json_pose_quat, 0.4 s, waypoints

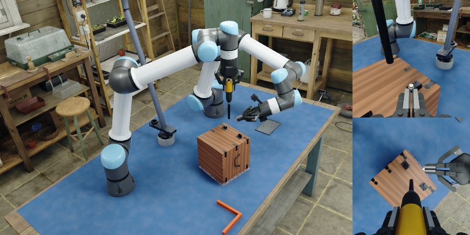R 418 50 460, -1 -1 -100, 80 60 -1, 29. L 446 109 264, -73 -59 -34, -61 79 -6, 2. Camera 1166 -1090 1183, -59 60 -54, 75 65 -10
{"right": {"position": [0.418, 0.050, 0.460], "rotation": [0.001, -0.449, -0.894, 0.006], "gripper": 0.029}, "left": {"position": [0.446, 0.109, 0.264], "rotation": [0.536, 0.248, -0.780, 0.208], "gripper": 0.002}}

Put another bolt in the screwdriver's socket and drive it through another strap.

{"right": {"position": [0.418, 0.049, 0.461], "gripper": 0.020}, "left": {"position": [0.437, 0.067, 0.268], "rotation": [0.578, 0.268, -0.742, 0.208], "gripper": 0.000}}
